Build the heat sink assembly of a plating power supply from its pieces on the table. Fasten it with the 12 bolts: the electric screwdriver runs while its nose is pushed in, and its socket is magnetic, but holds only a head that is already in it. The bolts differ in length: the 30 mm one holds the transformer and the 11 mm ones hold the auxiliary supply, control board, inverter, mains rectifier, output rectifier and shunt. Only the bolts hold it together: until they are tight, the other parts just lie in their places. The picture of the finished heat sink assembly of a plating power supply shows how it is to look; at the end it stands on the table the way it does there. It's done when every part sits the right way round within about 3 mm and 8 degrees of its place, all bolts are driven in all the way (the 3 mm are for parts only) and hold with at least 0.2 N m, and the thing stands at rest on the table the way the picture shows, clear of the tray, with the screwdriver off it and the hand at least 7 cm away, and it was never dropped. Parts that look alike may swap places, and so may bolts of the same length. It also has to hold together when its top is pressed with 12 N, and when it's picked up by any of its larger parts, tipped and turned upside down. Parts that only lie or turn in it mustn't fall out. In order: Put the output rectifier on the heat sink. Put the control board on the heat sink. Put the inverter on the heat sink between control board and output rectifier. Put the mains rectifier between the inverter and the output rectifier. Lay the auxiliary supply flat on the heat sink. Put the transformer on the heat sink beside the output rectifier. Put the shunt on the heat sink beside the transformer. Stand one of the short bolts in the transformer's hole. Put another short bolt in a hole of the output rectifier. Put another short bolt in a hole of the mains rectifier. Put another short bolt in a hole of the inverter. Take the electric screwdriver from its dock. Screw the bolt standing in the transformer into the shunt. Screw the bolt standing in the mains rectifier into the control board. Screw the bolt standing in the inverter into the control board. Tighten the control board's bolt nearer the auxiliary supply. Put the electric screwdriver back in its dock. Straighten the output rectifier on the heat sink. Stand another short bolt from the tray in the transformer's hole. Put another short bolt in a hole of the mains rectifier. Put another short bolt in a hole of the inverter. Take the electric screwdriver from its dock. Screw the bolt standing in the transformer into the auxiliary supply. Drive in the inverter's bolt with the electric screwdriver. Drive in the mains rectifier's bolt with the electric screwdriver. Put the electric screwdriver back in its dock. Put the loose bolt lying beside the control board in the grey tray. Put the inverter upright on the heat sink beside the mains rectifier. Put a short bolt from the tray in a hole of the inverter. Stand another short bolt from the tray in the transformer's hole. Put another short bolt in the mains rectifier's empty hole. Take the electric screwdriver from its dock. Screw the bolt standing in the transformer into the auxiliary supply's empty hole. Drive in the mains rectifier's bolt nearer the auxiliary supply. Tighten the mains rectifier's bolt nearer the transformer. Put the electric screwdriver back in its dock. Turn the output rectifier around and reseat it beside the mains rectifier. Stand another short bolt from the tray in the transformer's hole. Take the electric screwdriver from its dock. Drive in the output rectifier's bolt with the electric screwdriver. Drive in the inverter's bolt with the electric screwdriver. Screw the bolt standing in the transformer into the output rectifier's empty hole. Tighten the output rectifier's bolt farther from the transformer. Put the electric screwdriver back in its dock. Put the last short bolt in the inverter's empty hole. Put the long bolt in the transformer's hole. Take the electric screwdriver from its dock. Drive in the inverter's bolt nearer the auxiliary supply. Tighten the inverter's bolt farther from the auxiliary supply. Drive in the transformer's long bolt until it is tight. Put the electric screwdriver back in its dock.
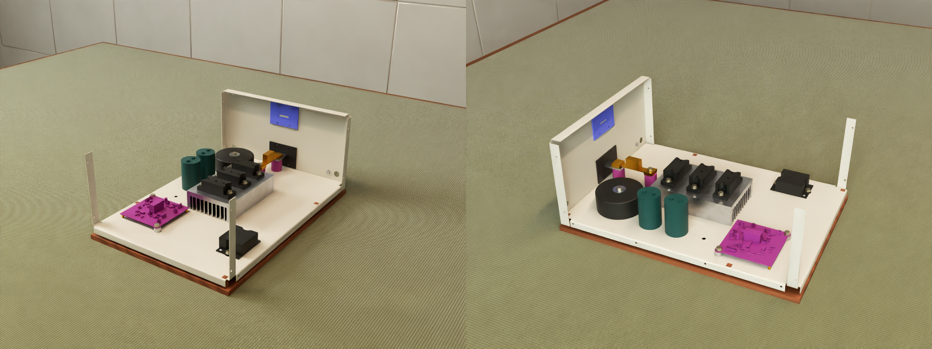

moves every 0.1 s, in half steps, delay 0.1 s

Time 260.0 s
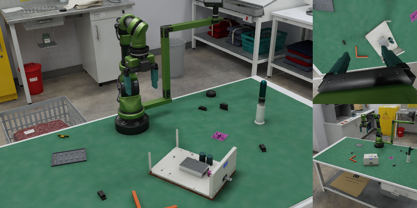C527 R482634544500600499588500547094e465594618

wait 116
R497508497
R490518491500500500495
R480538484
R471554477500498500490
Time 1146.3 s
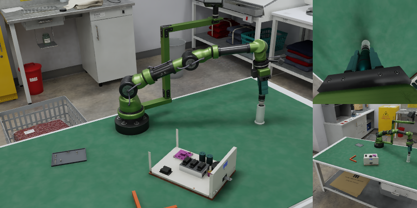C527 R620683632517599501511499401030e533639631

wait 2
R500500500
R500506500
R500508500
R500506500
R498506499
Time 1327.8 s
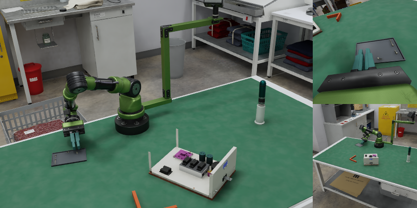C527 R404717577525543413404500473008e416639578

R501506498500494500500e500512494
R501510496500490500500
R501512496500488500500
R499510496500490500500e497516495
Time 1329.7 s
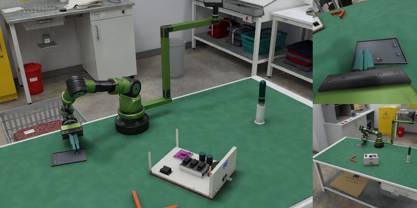C527 R404719576532543415406500465006e415642576

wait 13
R500500500500500500506
R500496500
R500490500
R500484500
R502480501
R503478497500494500500
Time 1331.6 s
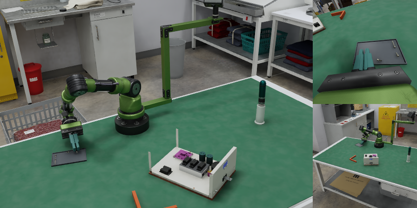C527 R404717576532543415406500465005e416640576

R507482492501486502500
R511482484505478504500
R516480482507472504500
R516478480507468506500
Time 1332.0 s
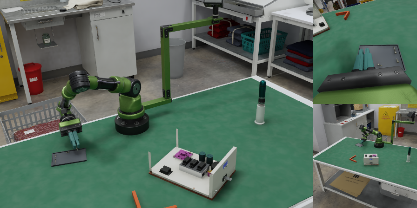C527 R406713575539545419410499456005e420636575

R516478480507464506500
R516478480508464507500
R515478479508464507500e539486487
R515476479507464506500
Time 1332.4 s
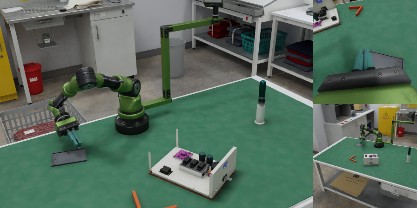C527 R409708570555551434424498435005e428632573

R516476482507464506500
R516478482506466508500
R518480482506464508500
R521482485504464507500
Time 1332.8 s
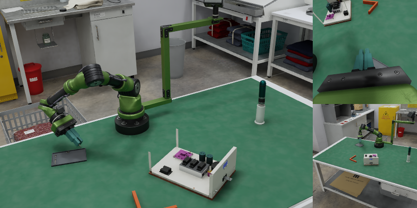C527 R413703566567558454444499417005e435629572

R522486488503464509500
R522488490502464509500
R522488490502464509500e533492495
R522488490501466511500
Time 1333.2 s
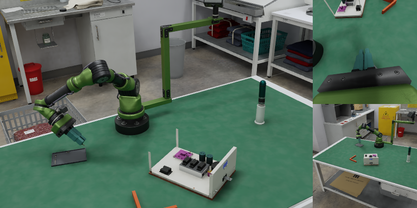C527 R417700564573563475469498405005e442625572

R521488487503466511500
R518488489503464509500
R518490489502464509500
R520490489500464508500
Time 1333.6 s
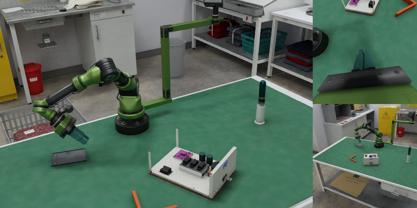C527 R421698561572569495495499400005e449623571

R520492489499464510500
R521494492499464510500
R521494492497464510500
R523494492495464509500e539494503
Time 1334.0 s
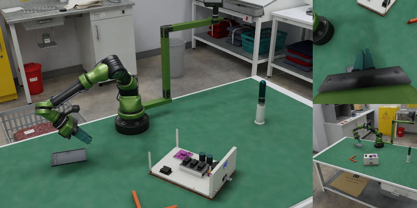C527 R426696559565574514521499402005e455621572

R523496492495464509500
R523496492495464509500
R521494492495464509500
R521494492495464509500
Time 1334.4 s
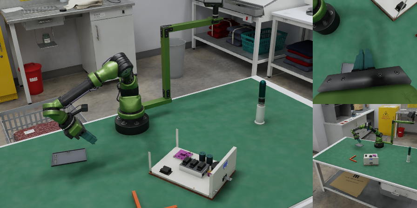C527 R431695557555579527547498412005e463619573

R521494492495466509500
R521496492495466509500
R521498492494464507500
R521500494492464506500e536494513
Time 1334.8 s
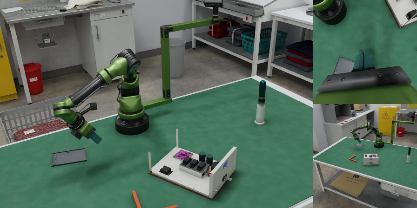C527 R435694556540584537568499427005e470617576

R521500494492464506500
R523502494492464506500
R523502492491464503500
R523500492491466503500
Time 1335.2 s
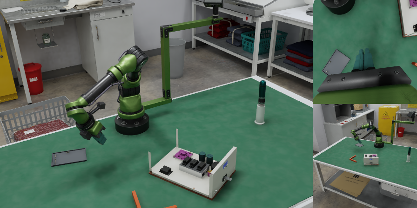C527 R439694554526588541586499448005e478615579

R523500492491466503500
R526500491490464505500
R526502491490464505500
R531502493491464503500
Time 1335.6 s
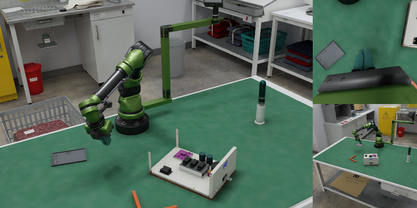C527 R445694552512591539596499472005e483612585

R539502495491464502500
R547500495492464500500e525486535
R551500497490466497500
R553500497490466497500
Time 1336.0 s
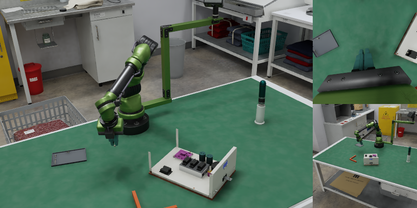C527 R453694551501594535600499499005e488609592

R555500498490464497500
R555500498490464499500
R555500498490464499500
R555500498490464497500
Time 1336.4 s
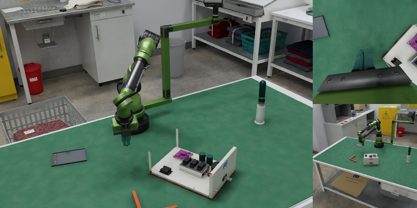C527 R464694550494596527597499525005e490605600

R553500497490464497500
R548500494489464495500e505492526
R545502490492464493500
R537504488492466493500
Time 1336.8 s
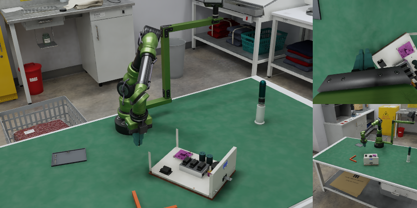C527 R475694549490598517586500551005e491602607

R531506486492466493500
R529506486494464492500
R530504484494464492500
R530504482492464491500
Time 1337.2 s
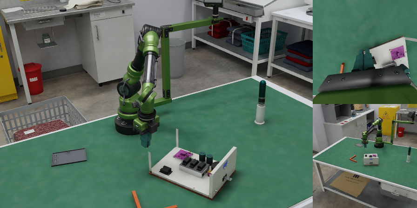C527 R483696547492599510570499571005e490602609

R530504484492464491500
R529506486494464492500
R529506486494464492500
R531506486495464490500
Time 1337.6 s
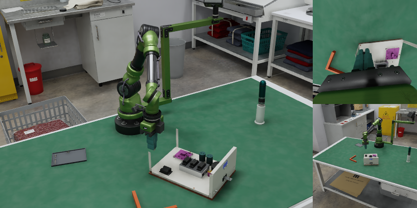C527 R489697543496600503548499588005e489601609

R531504486497466491500
R531504486497466491500
R530506484499464489500
R529506486499464489500
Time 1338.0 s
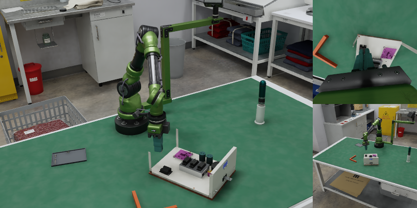C527 R496698540502600500524500597005e488601607

R531504488499464489500
R531504488499464489500
R533506489499464489500
R533506489499466489500
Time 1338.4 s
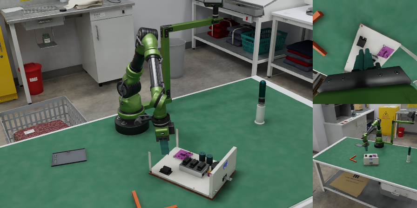C527 R503699537510599501497499600005e488603603

R533506489501466490500e508512480
R530506490503464490500
R530506490503464490500
R530504490503464490500
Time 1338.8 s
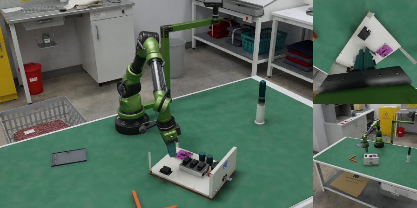C527 R509700535516599506470500596005e489605598

R530506490505464491500
R530506490507466492500
R530504490507466492500
R521502494504474493500
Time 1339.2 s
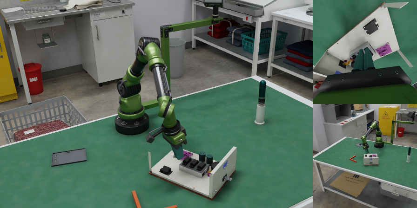C527 R516701532520597514446499584005e490609592

R509502498
hold
hold
hold
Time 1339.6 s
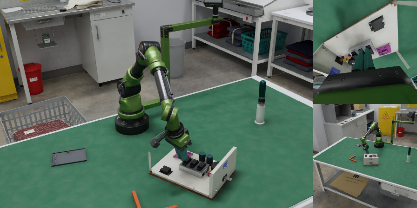C527 R519702532521596518437499578005e490612589

R502500499500498500500
R512502495503486497500
R521506492504472493500
R524510490504468493500
R521514492504472493500
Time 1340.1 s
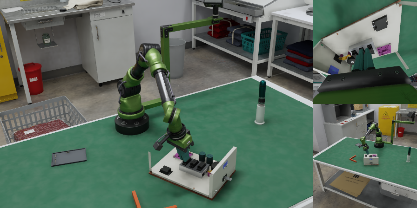C527 R521702531522595522429500571005e490614586

R516522494504480495500
R510528495503488497500
R507524498501494498500
R502518499
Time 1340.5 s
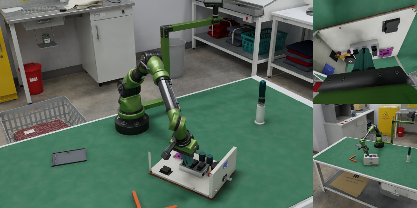C527 R525707529521594528419500558005e491620580

R500510500
hold
hold
hold
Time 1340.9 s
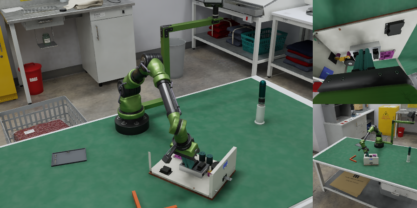C527 R525709529521594528418501558005e492621580

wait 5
R498502499
hold
R498502499
hold
hold
hold
hold
R500502500
hold
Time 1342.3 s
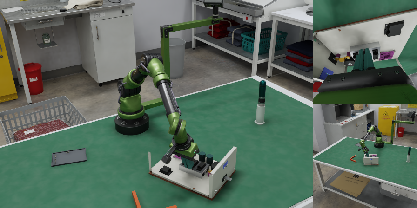C527 R525710529521594528418501558005e491621580

R502502499
R502504499
R500504500
hold
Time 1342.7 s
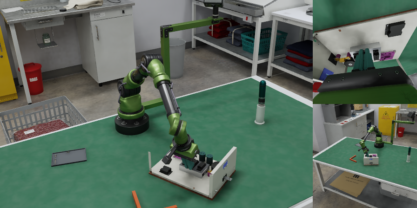C527 R525710529521594528418501558005e492621579

R500502500
R500504500
hold
hold
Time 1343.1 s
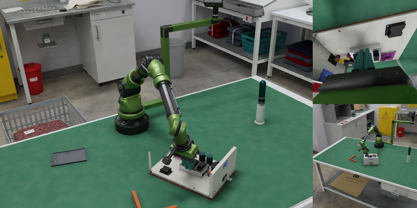C527 R525711529521594528418501558005e492621579

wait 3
R500500500500500500509e478498489
hold
R500502500
hold
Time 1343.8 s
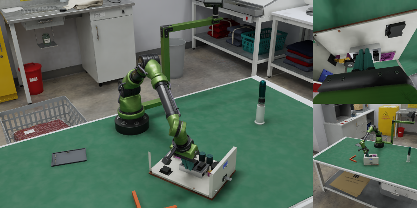C527 R525711529521594528419501558005e489621578

hold
R498502499
hold
R500500500500500500509
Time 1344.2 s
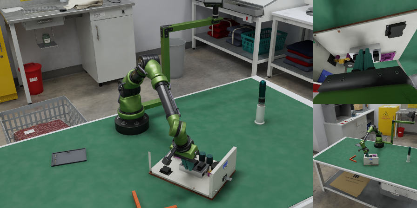C527 R525712529521594528418501558006e489621578

hold
R500500500
hold
hold
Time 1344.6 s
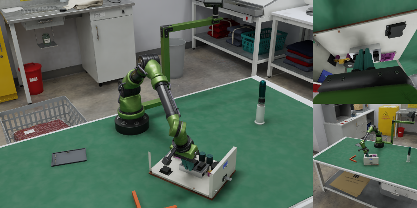C527 R525712529521594528418501558006e489621578

hold
hold
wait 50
R500500500500500500515
R500500500500500500510
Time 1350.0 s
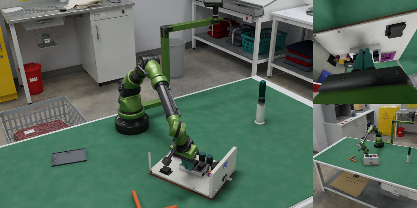C527 R525712529521594528418501558006e489621578

hold
hold
hold
R500494500
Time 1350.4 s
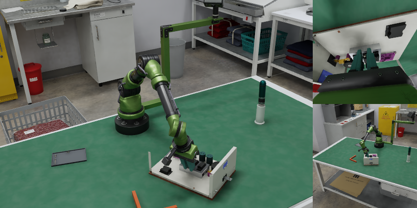C527 R525712529521594528418501558016e489621578

R500488500
R500482500
R500478500
R505478504499506502500
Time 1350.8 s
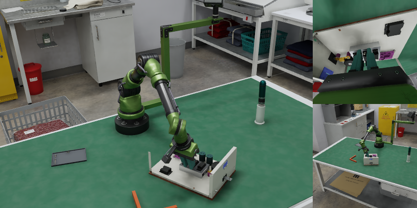C527 R525709529521594528418501558016e489620578

R510480509499512502500
R518486516499520504500
R523488521496528505505
R525488526496534505500
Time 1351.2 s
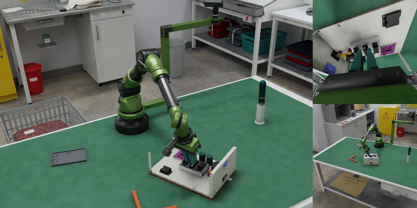C527 R528705531522594525425500567016e489617582

R527486529496536505500
R529486530496536505500
R529486530496536505509
R528486531496536505500
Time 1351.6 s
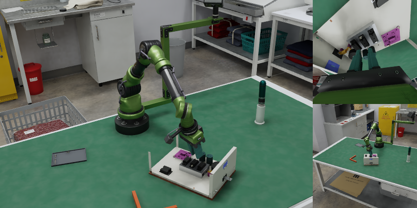C527 R533702538524596516446500584026e491611590

R526484531496536507500
R526484531498536508500
R526484531500536506504
R527486529500536506500
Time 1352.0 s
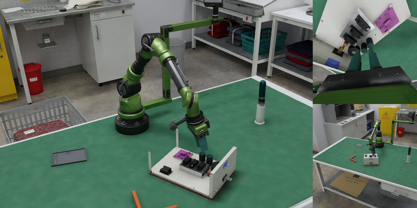C527 R539699544522597507470500595030e493607599

R527486529498536506500
R527486529498536508500
R526488531500536508505
R526488531500536506500
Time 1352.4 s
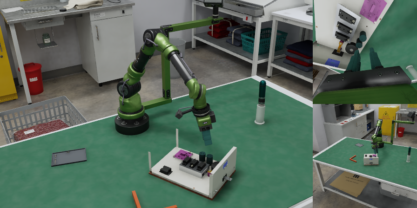C527 R545696551519598501496500600035e495604607

R524486532500536506500e517498534
R524486532502536507500
R524488532502536507505
R524488532502538507500
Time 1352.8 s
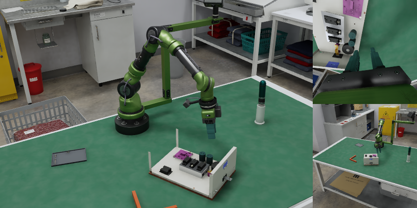C527 R550693558514599497523500597040e498604614

R524486532502538507500
R526486533503536505500
R526486533503536505505
R526486533505536506500
